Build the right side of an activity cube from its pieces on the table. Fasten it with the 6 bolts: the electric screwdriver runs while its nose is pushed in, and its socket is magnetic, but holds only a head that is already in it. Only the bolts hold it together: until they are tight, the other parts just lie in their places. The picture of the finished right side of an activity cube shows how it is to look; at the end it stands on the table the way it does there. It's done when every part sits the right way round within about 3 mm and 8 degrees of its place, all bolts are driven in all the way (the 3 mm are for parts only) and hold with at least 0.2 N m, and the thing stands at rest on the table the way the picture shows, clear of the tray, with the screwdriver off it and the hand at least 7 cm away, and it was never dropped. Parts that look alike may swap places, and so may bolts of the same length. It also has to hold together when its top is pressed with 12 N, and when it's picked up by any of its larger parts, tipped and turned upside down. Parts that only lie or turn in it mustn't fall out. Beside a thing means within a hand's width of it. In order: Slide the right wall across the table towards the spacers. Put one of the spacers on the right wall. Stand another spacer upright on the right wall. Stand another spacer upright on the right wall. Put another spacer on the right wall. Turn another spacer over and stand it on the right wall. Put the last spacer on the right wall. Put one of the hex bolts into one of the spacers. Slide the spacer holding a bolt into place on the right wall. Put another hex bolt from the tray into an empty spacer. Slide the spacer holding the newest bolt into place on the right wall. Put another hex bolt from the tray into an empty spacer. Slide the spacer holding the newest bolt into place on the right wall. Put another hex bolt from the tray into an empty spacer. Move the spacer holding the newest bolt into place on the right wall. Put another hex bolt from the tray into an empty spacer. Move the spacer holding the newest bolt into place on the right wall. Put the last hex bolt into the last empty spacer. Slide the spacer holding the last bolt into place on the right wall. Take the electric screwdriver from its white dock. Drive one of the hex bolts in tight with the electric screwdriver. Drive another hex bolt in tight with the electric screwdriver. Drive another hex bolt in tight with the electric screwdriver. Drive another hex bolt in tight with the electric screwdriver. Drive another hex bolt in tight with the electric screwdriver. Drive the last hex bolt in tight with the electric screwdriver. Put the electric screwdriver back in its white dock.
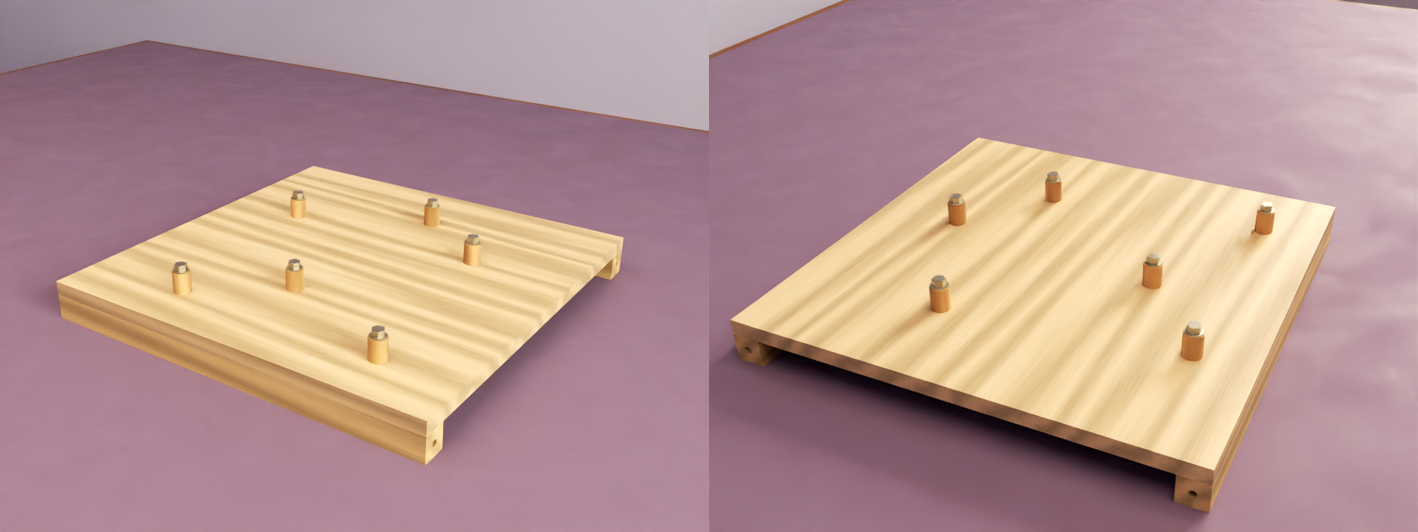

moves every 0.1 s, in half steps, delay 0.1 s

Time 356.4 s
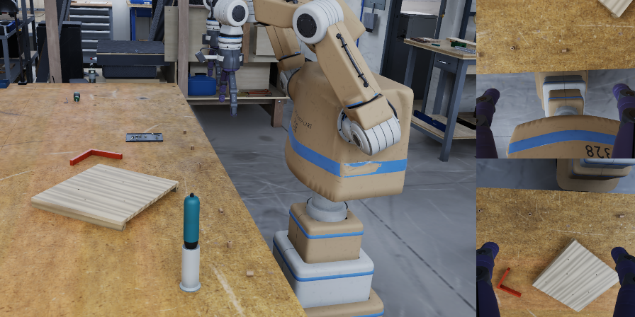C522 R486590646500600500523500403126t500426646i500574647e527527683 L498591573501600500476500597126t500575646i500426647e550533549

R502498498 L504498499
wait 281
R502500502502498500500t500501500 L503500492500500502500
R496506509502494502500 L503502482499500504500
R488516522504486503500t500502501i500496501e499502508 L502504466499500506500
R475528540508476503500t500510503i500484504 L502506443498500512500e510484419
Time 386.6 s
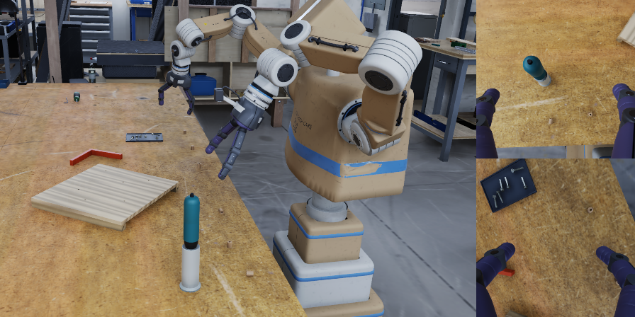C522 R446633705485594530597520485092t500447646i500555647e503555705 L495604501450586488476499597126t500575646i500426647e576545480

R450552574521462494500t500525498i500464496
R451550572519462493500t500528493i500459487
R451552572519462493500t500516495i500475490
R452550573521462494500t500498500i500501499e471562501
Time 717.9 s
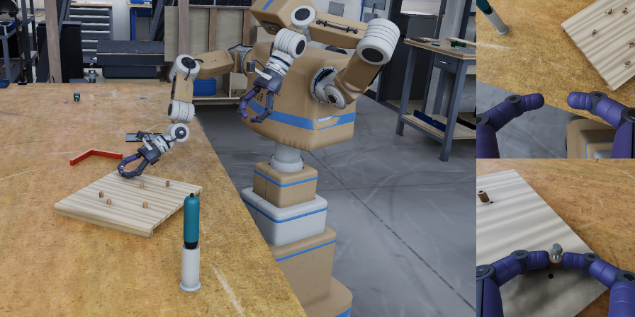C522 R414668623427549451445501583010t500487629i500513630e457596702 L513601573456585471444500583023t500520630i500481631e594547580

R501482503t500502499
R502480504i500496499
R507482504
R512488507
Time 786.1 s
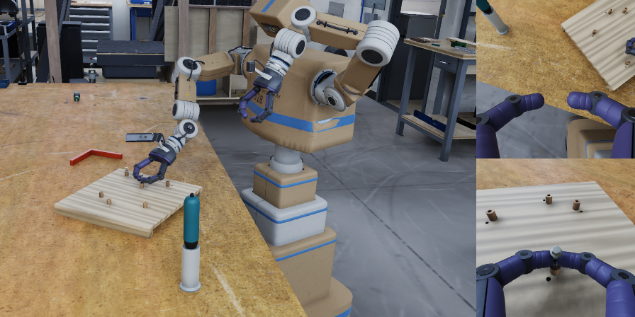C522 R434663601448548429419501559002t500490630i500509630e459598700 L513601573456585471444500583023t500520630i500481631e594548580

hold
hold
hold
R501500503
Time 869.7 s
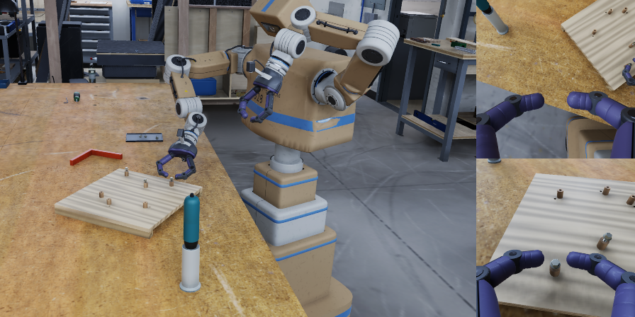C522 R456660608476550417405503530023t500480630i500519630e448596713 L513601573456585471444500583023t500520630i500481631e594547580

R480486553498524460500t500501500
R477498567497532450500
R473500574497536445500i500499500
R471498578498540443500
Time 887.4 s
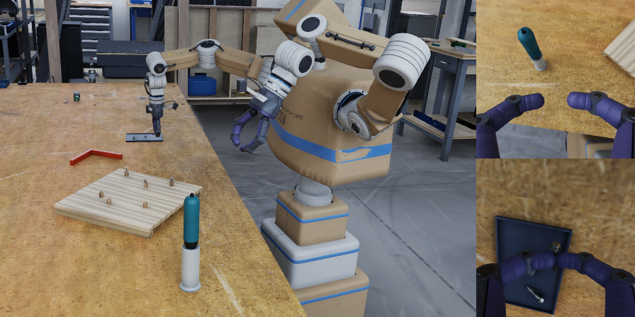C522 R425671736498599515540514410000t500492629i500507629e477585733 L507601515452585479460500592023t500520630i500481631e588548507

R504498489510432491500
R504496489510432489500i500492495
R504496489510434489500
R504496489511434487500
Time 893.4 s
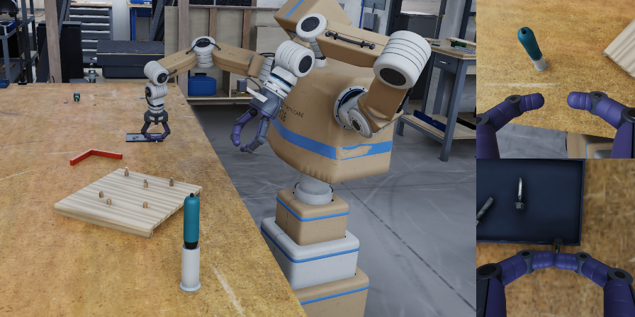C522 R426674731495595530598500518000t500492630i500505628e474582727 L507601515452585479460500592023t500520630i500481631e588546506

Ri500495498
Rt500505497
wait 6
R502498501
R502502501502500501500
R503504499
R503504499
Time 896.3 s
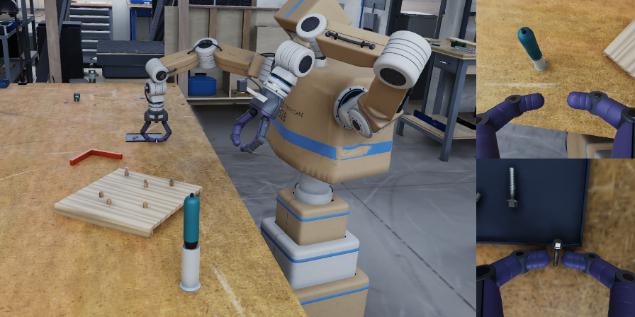C522 R426677730499600505598500518011t500486630i500513631e477585733 L507601515452585479460500592023t500520630i500481631e588546506

R502498501472500494500
R503498499482500498500
hold
hold
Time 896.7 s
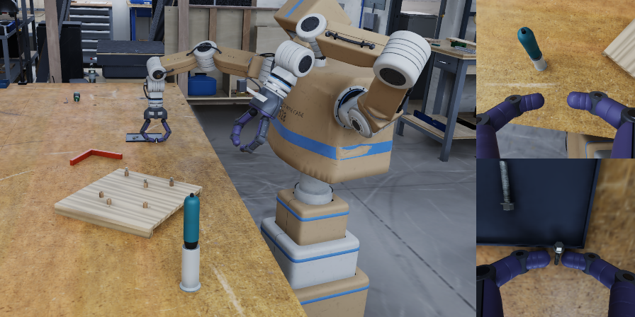C522 R426677730503599486598500518011t500486630i500513631e476587732 L507601515452585479460500592023t500520630i500481631e588546506

hold
hold
R503496499
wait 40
R504498499498500499500
R505500504494498498500
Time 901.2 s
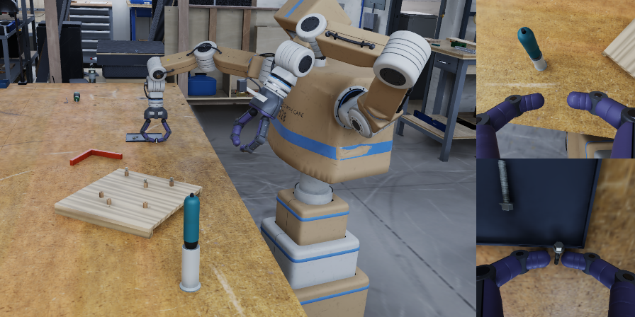C522 R426677730503599486598500518011t500486630i500513631e476587732 L507601515452585479460500592023t500520630i500481631e588546506

R506502506490498499500
hold
hold
hold
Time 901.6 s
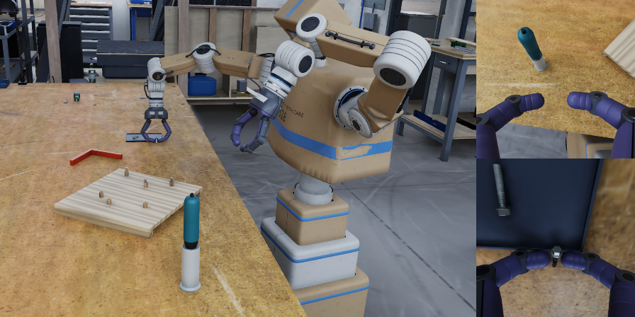C522 R427677730504598482598500519010t500486630i500513630e475588731 L507601515452585479460500592023t500520630i500481631e588546506

Rt500499501
hold
Ri500501501
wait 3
Rt500499501
Rt500500501i500500501
R504500499t500502500i500497499
Rt500504498i500494497
Rt500505497i500492496
R503500499t500504498
Rt500502500i500497499
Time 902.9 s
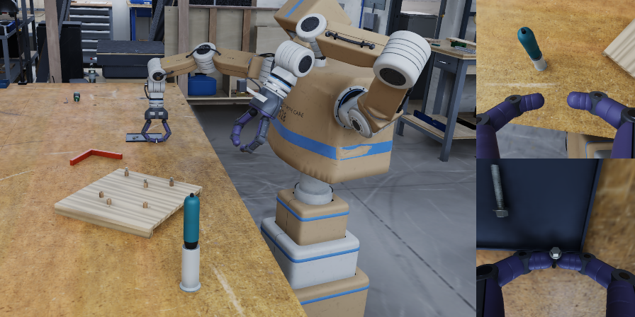C522 R427678730504598482598500519001t500490628i500508628e476589731 L507601515452585479460500592023t500520630i500481631e588546506

R503500499i500498500
Rt500501501
Rt500500501i500499501
Ri500500501
Ri500499500
Rt500502500i500496499
Rt500503499i500495498
R504500499
Ri500495498
hold
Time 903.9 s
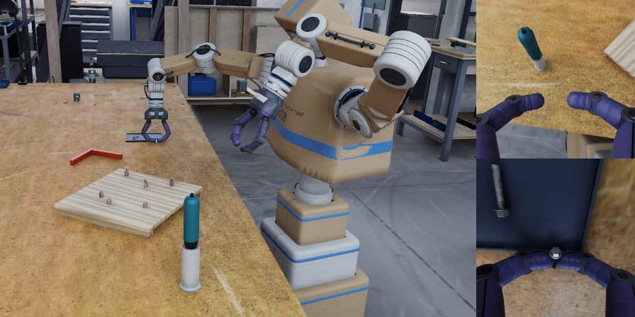C522 R427678730504598482598500519000t500491628i500508628e475589731 L507601515452585479460500592023t500520630i500481631e588546506

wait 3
Re492520487
hold
Rt500503499
Ri500495498
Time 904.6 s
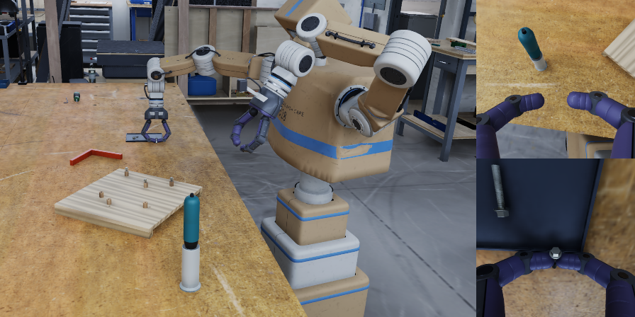C522 R426678730504598482598500519000t500491628i500508628e475591730 L507601515452585479460500592023t500520630i500481631e588546506

Rt500503500
R504498499t500502500i500496499
R504494499i500497499
R504490499i500497499
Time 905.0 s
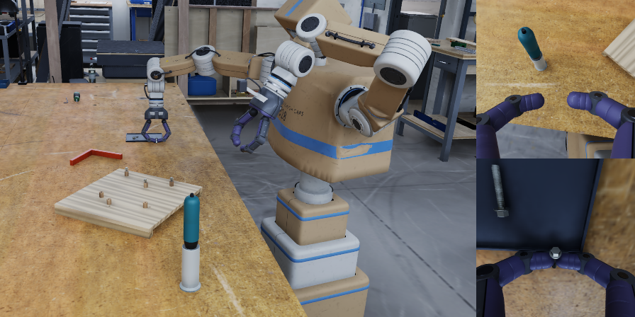C522 R427678730504598482598500519001t500490629i500508629e475591730 L507601515452585479460500592023t500520630i500481631e588546506

R503486499
R504486495502500501500
R505488491506502500500
Ri500497499
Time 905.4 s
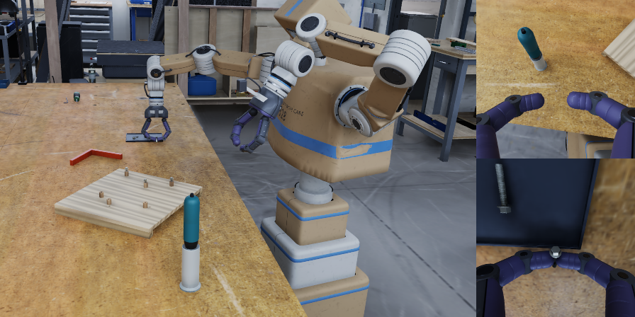C522 R427676730504599483598499518001t500490629i500508629e476589731 L507601515452585479460500592023t500520630i500481631e588546506

hold
Rt500502500
hold
hold
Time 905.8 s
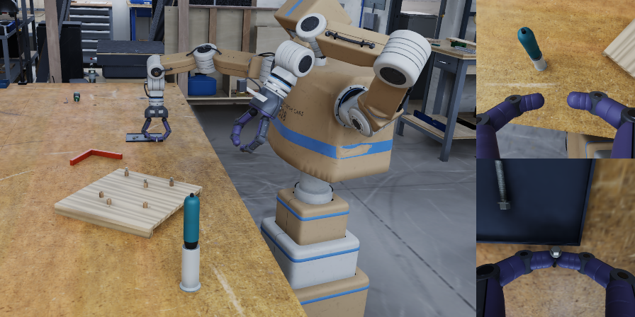C522 R427676730504599484598499518001t500491630i500508630e476589731 L507601515452585479460500592023t500520630i500481631e588546506

hold
Ri500496498
hold
hold
hold
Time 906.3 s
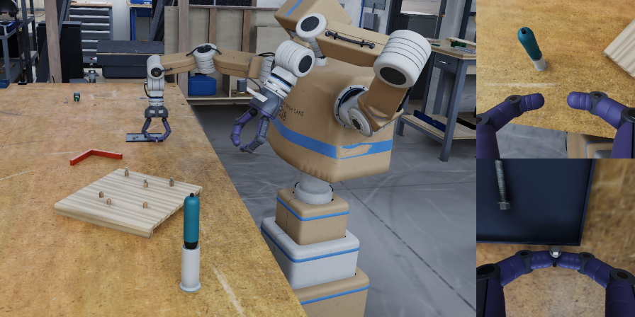C522 R427676730504599484598499518001t500491630i500508630e476589731 L507601515452585479460500592023t500520630i500481631e588546506

hold
hold
Rt500503498
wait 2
Rt500502499
hold
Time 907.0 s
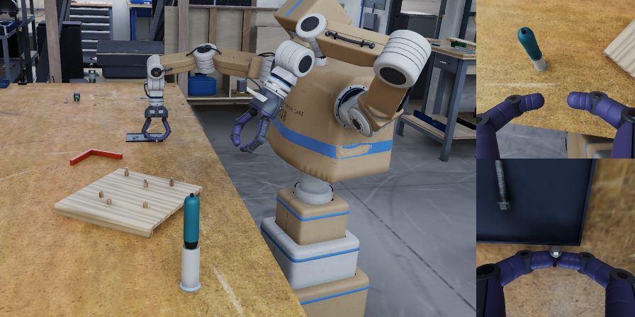C522 R427676730504599484598499518001t500491630i500508630e476589731 L507601515452585479460500592023t500520630i500481631e588546506

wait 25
Ri500497499
hold
hold
hold
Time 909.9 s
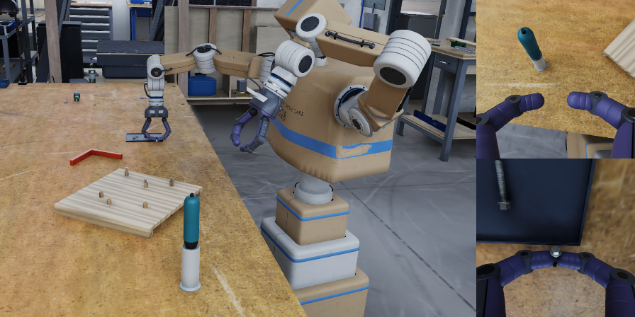C522 R427676730504599484598499518001t500491630i500508630e476589731 L507601515452585479460500592023t500520630i500481631e588546506

Ri500496498
R503498497
R503500497
R504502499497500501500
R504502499i500498499
R504500499500500500500t500501500i500499500
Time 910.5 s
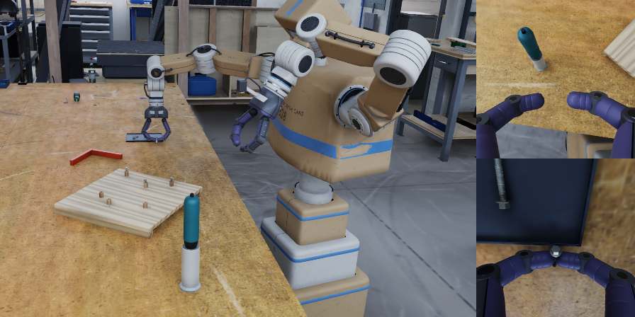C522 R427677730503599483598500518001t500491630i500508630e476590732 L507601515452585479460500592023t500520630i500481631e588546506

Rt500498500i500502500
hold
hold
hold
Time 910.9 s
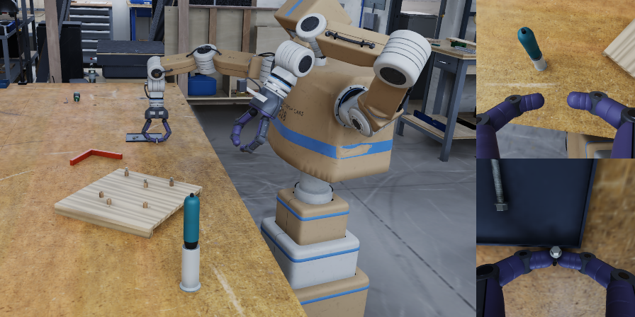C522 R427677730504599484598499518004t500489630i500510630e476590732 L507601515452585479460500592023t500520630i500481631e588546506

Rt500498500i500503500
hold
Rt500498500i500503500
hold
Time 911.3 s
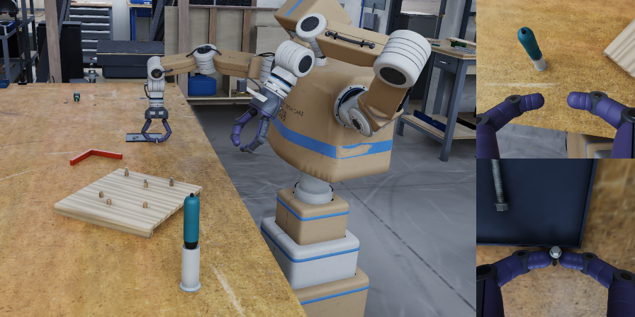C522 R427677730504599484598499518009t500487630i500512630e476590732 L507601515452585479460500592023t500520630i500481631e588546506

hold
R503496497504500501500
R503494497506500502500
hold
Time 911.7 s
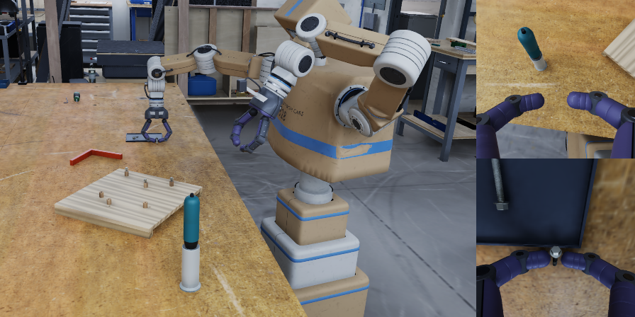C522 R427677729503599486598500518010t500486630i500513630e476589732 L507601515452585479460500592023t500520630i500481631e588546506

R504496499502500501500
hold
hold
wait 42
R503500499
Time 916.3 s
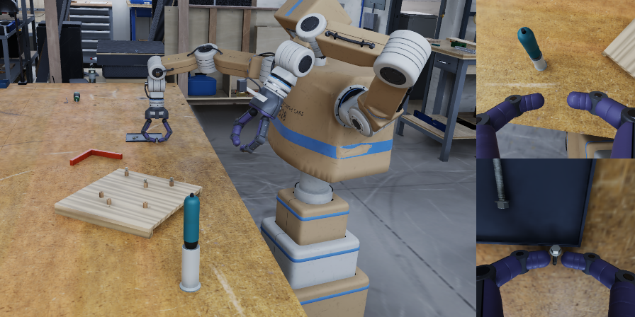C522 R427677729503599486598500518010t500486630i500513630e476589733 L507601515452585479460500592023t500520630i500481631e588546506

R503502499
hold
R503498499
hold
Rt500499501
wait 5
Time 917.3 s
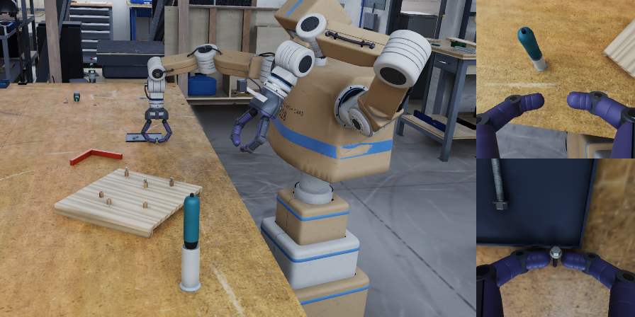C522 R427677729503599486598500518011t500486630i500513630e476590733 L507601515452585479460500592023t500520630i500481631e588546506

hold
R504498499
R504500499t500498501
hold
R503502499
Rt500499502i500500501
hold
Ri500501501
Rt500500501i500499500
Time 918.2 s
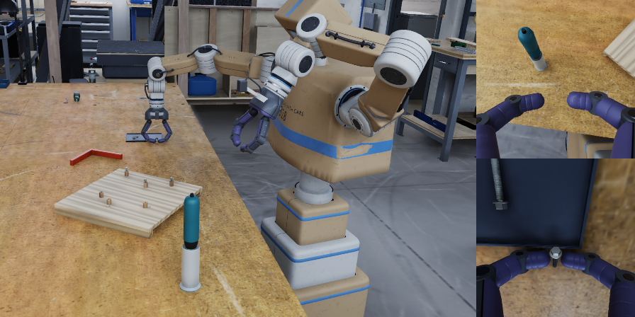C522 R427678729503599487598500518010t500486629i500513630e476590732 L507601515452585479460500592023t500520630i500481631e588546506

Rt500502499i500496498
R504500499t500504498i500493497
Ri500493497
Rt500503499i500495498
R503498499t500503500i500496499
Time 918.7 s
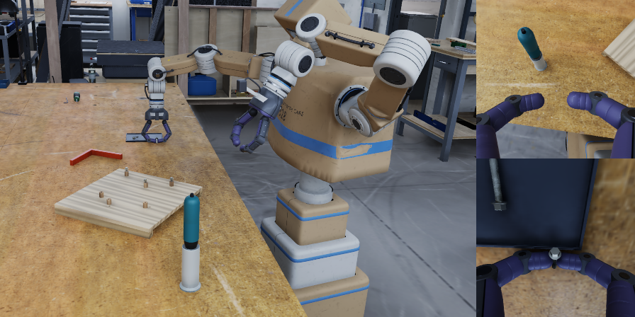C522 R427678729503599486598500518002t500489628i500508628e476590733 L507601515452585479460500592023t500520630i500481631e588546506

hold
R503500499t500503500i500496499
Rt500503499i500495498
R504502499
Rt500503499
hold
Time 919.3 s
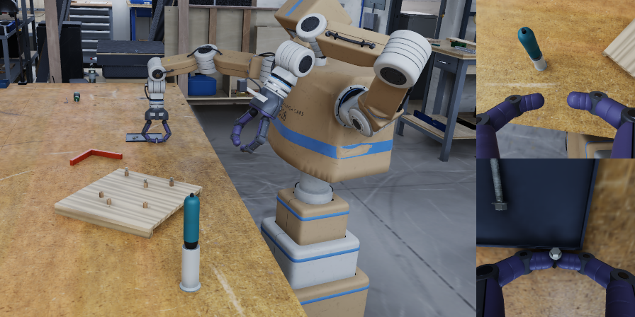C522 R427678729503599487598500518000t500491628i500508628e476590733 L507601515452585479460500592023t500520630i500481631e588546506

R504500499
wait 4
Re494520494
hold
hold
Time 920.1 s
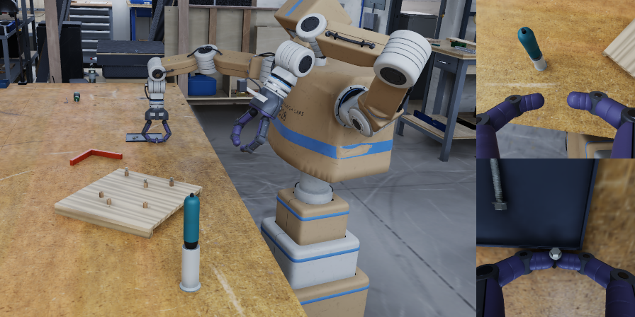C522 R427678729502599486598500518000t500491628i500508628e476592732 L507601515452585479460500592023t500520630i500481631e588546506

Ri500495498
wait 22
Rt500503500i500496499
R504494499t500502500i500497499
R503486499500498500500t500501501i500498500
R503470492499496502500
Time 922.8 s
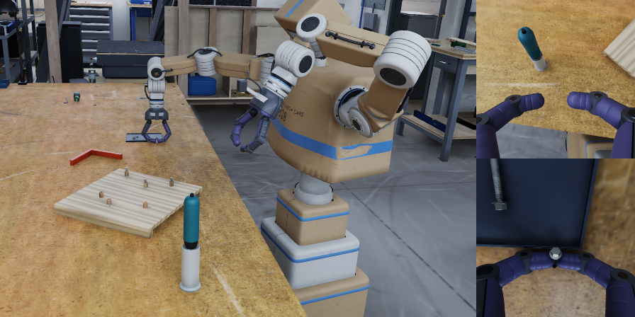C522 R427677729503599487598500518001t500490629i500508629e476592732 L507601515452585479460500592023t500520630i500481631e588546506

R504454482499494504500t500501500i500499500e509470512
R507456462495486507500
R509468439493476513500
R508478418491468518500i500498499
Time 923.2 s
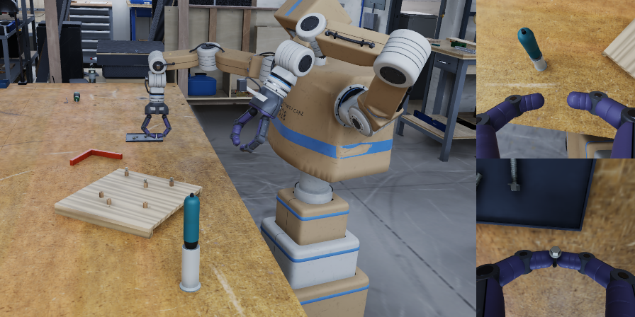C522 R427670724500599485596504526002t500490630i500508630e480587738 L507601515452585479460500592023t500520630i500481631e588546506

R508476405488462521500
R509474397489460524500
R509472397491460524500e509494510
R510472395491460526500
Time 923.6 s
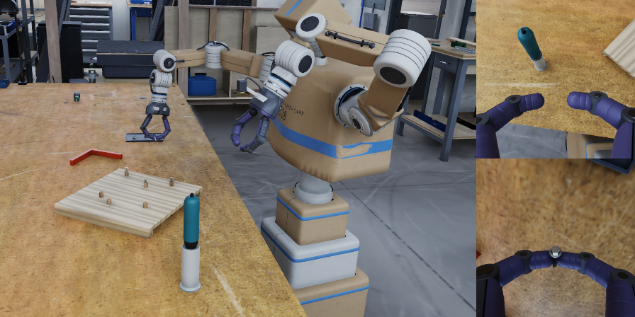C522 R428666704489597478584521550002t500490630i500508630e484586742 L507601515452585479460500592023t500520630i500481631e588546506

R510472395491460526500
R510474395492460527500
R510478395496460528500
R511482398496462530500
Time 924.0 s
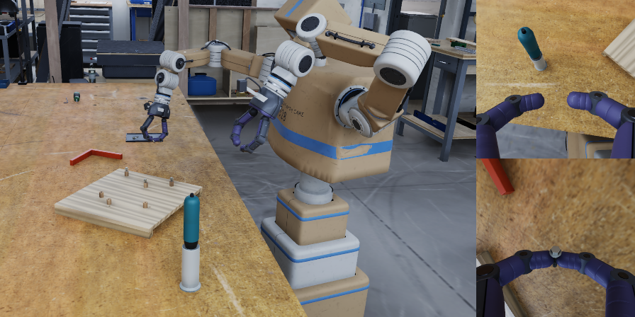C522 R429661682479593469561538570002t500490630i500508630e483586740 L507601515452585479460500592023t500520630i500481631e588546506

R511486398497462531500i500499500
R512490396499462532500
R512492394499464532500
R512494394501466534500i500498499e468500452
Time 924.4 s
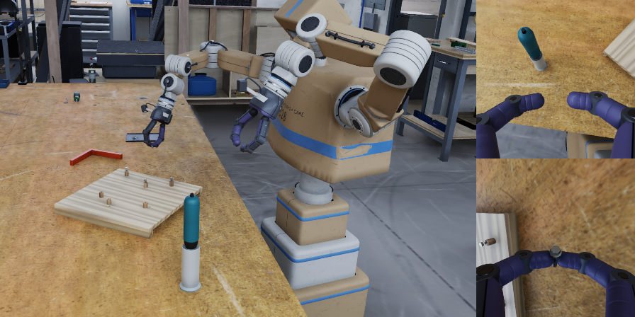C522 R431659660469587461530548582002t500490630i500509630e477587734 L507601515452585479460500592023t500520630i500481631e588546506

R514496397502466535500 Le497502501
R514494397502466535500e465502438
R514496397504466536500
R512490396505468538500
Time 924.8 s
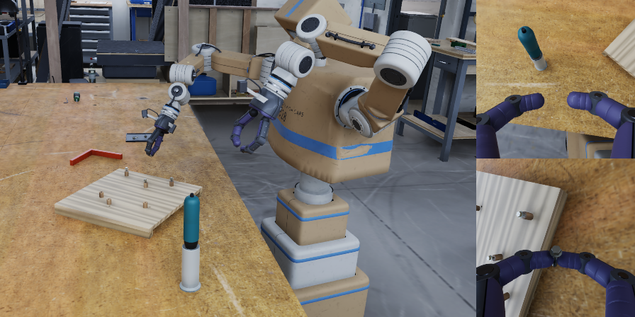C522 R433658638459579454497549587002t500490630i500509630e470587721 L507602515452585479460500592023t500520630i500481631e588547506

R516494397505470538500
R515496399505472538500
R516496397507472539500
R516496397509474539500
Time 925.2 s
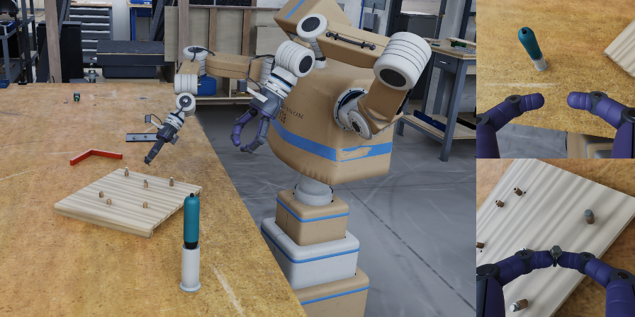C522 R435657616450569448466540585002t500490630i500509630e465589704 L507601515452585479460500592023t500520630i500481631e588547506

R517496398511474540500e493508400
R517496398513474541500
R517496400513476541500
R516498402510480538500
